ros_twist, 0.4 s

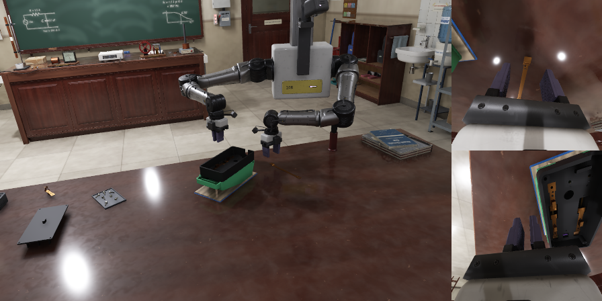R 414 -429 172, 0 0 -100, 63 78 0, 14. L 362 -177 69, 1 -1 -100, -64 77 -1, 56. Base. Camera 1910 -253 779, -91 -9 -41, -7 100 -6

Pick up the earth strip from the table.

right_twist: {linear: {x: 0.000, y: 0.000, z: 0.000}, angular: {x: 0.00, y: 0.00, z: 0.00}}
right_gripper: {position: 0.014}
left_twist: {linear: {x: 0.000, y: 0.000, z: -0.010}, angular: {x: 0.00, y: 0.00, z: 0.00}}
left_gripper: {position: 0.049}
cmd_vel: {linear: {x: 0.000, y: 0.000}, angular: {z: 0.000}}
